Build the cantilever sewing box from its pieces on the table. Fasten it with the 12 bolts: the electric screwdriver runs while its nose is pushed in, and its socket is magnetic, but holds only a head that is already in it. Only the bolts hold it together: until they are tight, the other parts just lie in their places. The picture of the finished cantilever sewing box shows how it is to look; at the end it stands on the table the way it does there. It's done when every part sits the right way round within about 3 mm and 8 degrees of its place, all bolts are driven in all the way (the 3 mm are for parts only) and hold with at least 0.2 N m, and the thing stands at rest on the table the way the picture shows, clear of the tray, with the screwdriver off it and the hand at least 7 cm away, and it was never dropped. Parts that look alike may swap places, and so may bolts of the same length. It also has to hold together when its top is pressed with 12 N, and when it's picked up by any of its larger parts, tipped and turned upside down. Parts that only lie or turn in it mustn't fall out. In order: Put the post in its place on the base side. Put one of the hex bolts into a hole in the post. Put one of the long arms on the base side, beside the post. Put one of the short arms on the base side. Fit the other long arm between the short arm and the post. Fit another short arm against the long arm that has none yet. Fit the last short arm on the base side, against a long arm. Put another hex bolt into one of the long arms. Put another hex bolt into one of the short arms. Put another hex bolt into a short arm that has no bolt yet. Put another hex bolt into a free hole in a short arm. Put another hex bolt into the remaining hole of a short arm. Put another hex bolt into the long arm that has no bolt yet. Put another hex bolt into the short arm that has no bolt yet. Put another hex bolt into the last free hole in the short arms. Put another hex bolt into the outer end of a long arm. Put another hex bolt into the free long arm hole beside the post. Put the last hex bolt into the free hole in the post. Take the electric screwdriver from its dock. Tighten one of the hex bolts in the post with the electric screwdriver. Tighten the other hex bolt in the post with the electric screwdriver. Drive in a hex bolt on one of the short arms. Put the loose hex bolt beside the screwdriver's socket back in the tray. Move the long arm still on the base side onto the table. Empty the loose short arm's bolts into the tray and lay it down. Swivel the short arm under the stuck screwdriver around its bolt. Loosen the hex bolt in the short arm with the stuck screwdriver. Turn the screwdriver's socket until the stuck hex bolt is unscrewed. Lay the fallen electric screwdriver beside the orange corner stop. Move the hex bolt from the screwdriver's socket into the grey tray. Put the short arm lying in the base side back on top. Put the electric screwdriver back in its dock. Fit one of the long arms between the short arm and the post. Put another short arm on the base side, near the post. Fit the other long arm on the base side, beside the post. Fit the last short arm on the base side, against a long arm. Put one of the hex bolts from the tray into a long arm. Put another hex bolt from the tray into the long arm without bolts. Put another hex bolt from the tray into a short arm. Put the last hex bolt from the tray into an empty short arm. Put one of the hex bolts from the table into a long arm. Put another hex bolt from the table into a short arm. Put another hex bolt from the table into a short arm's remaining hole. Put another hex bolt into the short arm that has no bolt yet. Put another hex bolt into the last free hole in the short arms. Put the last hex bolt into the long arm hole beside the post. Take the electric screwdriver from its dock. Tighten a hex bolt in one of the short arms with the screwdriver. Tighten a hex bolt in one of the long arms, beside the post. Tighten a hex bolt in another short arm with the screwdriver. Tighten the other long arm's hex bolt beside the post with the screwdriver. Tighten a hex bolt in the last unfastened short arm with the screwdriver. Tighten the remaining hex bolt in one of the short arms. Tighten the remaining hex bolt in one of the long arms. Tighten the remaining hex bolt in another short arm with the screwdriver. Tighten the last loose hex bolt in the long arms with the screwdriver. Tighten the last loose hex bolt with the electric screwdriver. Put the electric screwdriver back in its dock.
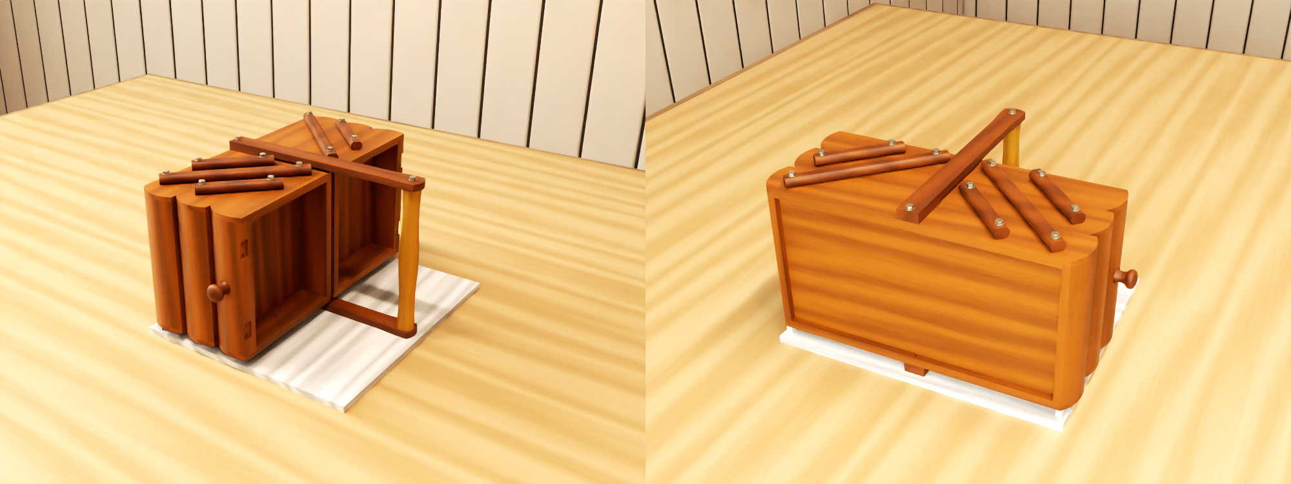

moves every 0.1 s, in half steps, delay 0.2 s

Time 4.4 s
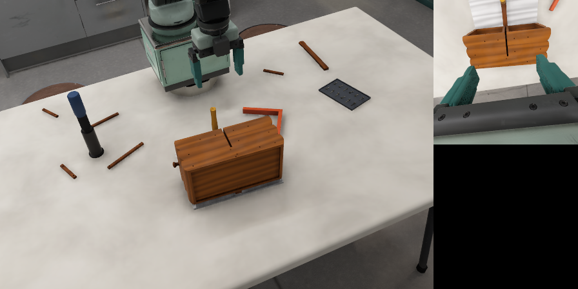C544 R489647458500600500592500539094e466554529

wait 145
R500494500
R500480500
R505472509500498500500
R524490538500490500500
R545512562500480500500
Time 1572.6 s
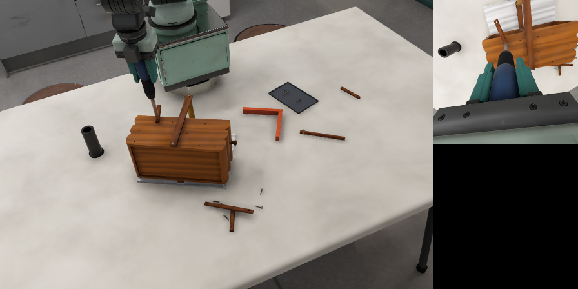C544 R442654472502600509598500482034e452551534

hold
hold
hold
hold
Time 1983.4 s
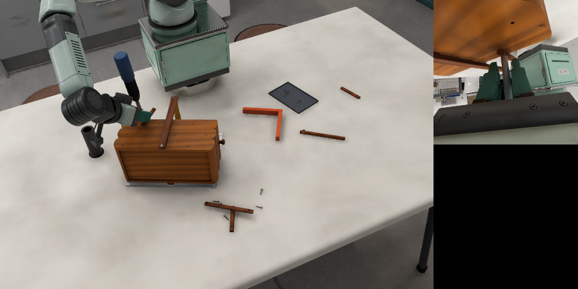C544 R435685473543568560419500559022e394602506

R500500500500536500500
R500500500500536500500
R500500500500538500500
R500500500500538500500
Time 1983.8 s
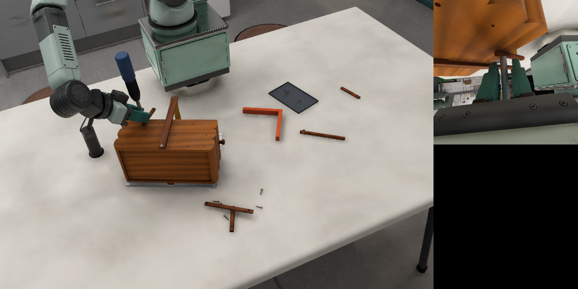C544 R435685473558568545439500579022e388599513

R500500500500536500500
R500500500500536500500
R500498500497538500500
R500500500499536499500
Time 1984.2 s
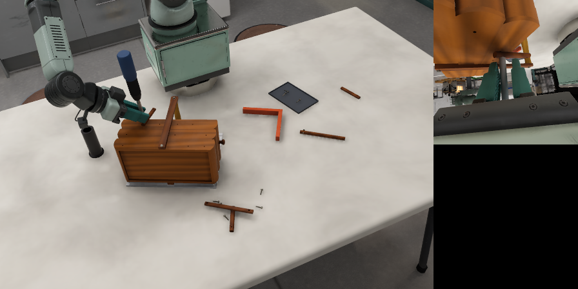C544 R435685473568568527464500593022e384595521

R500500500500536500500
R500500500500536500500
R500500503500538500500
R500500503500536500500
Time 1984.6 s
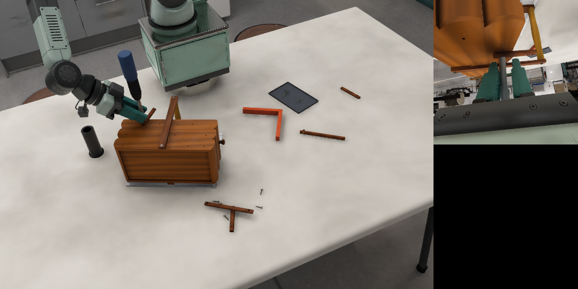C544 R435685473573568506492500600022e380591529

R501500501500534500500
R500500503500536500500
R499500501500536500500
R500500503500536500500
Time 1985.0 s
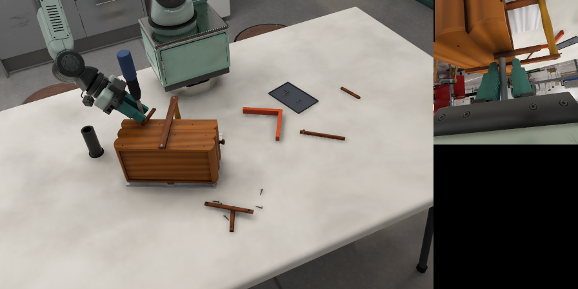C544 R435685473572568485520500598023e378588538

R501500501500536500500
R501500501500536500500
R500500503500532500500
R500498503500520500500
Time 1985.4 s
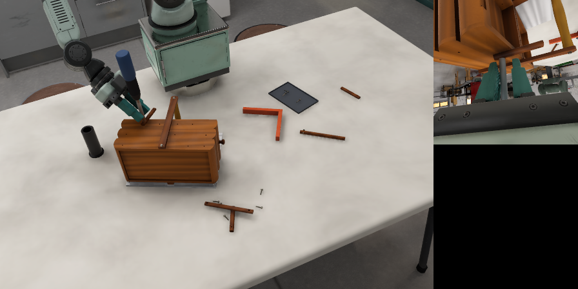C544 R435685473565568466547500588023e376587546

hold
hold
hold
hold
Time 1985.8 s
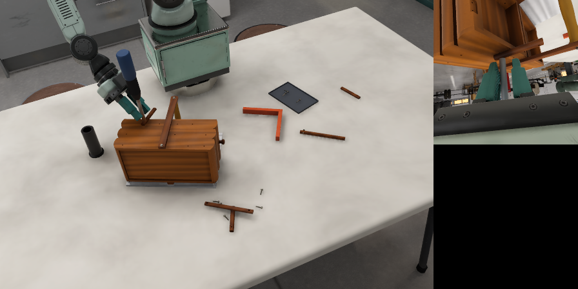C544 R434685473561568460555500583023e375587549

hold
hold
hold
hold
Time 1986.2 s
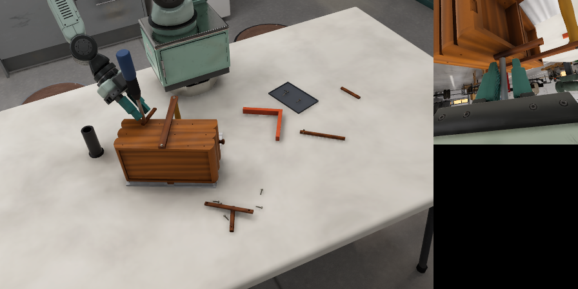C544 R434685473561568460555500584023e375587549

hold
hold
hold
hold
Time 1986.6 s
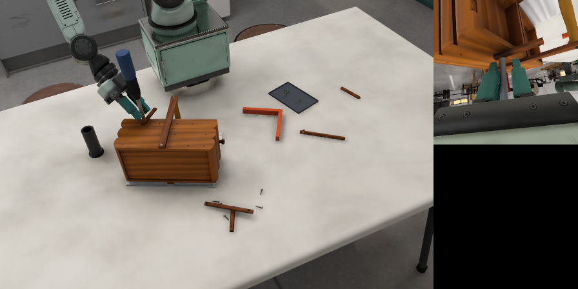C544 R434685473561568460555500584022e375587549

hold
hold
hold
hold
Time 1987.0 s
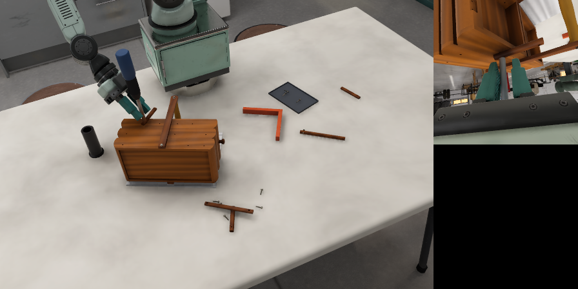C544 R434685473561568460555500584022e375587549

hold
hold
hold
hold
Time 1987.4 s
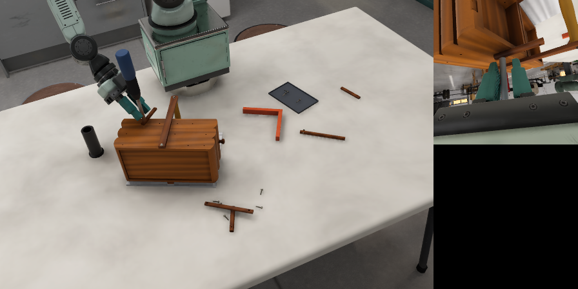C544 R435685473561568460555500584022e375587549

hold
hold
hold
hold
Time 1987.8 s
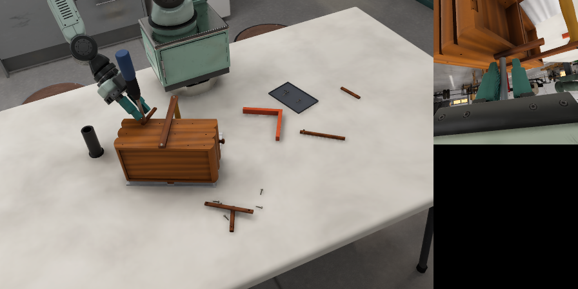C544 R434685473561568460555500584023e375587549

hold
hold
hold
hold
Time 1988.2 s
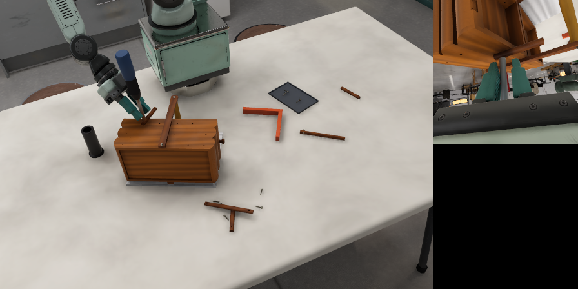C544 R435685473561568460554500584023e375587549

hold
hold
hold
R499500496
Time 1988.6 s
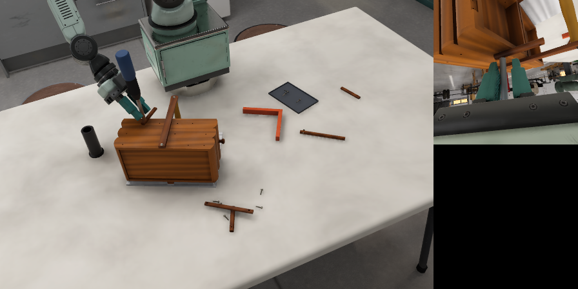C544 R435685473561568460555500584022e375587549

R495500491
hold
hold
hold
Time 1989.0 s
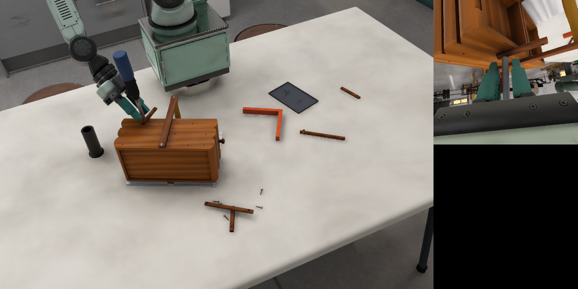C544 R434685472561568460554500584022e375587548

hold
hold
hold
hold
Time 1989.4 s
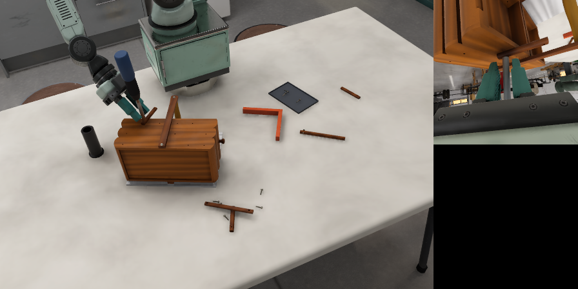C544 R434685472561568460554500584022e375587548

R500500500501500499478
hold
R499502499500500500500
hold
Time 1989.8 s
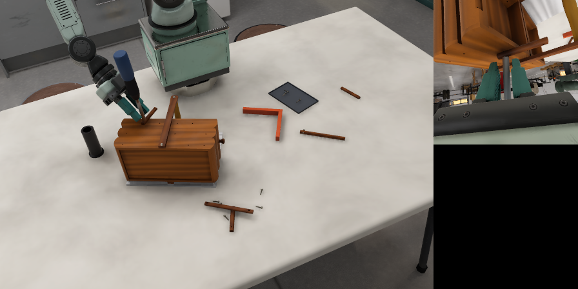C544 R434685472562568460554499584013e375587548

R497500497
hold
R499500499497492503500
R499500499496476501500
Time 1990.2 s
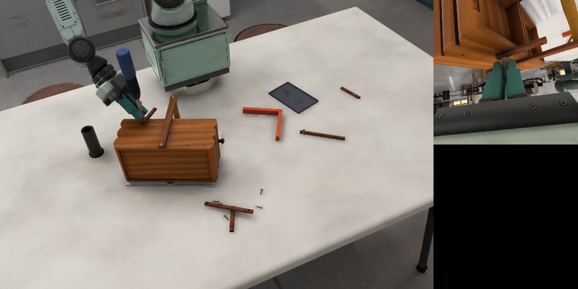C544 R434685472562568461554498584010e375587547

R499500499496466501500
R500500500497462503500
R500500500497462503500
R501500499496462501500
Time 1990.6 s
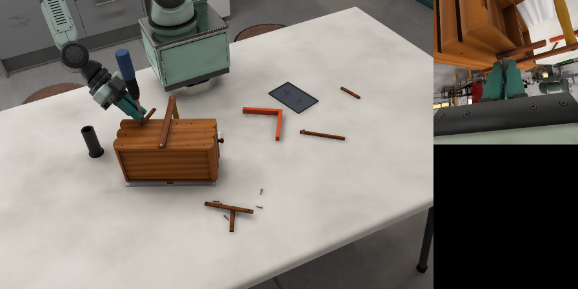C544 R433685472569568476535498594010e377587541

R501500499496464501500
R503500500497462500500
R503500500497462500500
R503500500497462500500
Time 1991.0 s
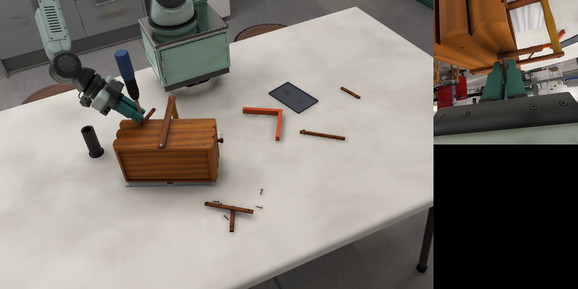C544 R433685472573568496507498600011e379590533

R503500500494462500500
R503500500494462500500
R503500500497462500500
R503500500497462500500
